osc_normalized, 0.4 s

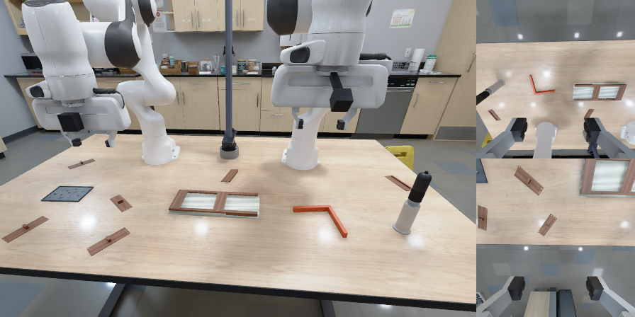R 583 -254 322, 0 0 -100, -2 100 0, 74. L 610 269 388, 0 0 -100, -2 -100 0, 69. Camera 1050 144 532, -88 -8 -46, -9 100 -1

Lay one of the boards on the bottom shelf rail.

[0.008, -0.034, -0.277, 0.000, -0.001, 0.282, 0.40, -0.232, -0.128, -0.163, 0.000, 0.001, -0.478, -0.17]
